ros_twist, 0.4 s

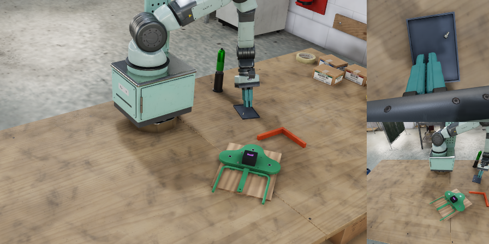R 125 395 788, 36 -11 -93, -30 -95 0, 6. Camera 1353 -860 1736, -68 51 -52, 57 82 5

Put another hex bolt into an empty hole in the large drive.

twist: {linear: {x: -0.004, y: -0.008, z: 0.005}, angular: {x: 0.01, y: 0.00, z: -0.67}}
gripper: {position: 0.004}
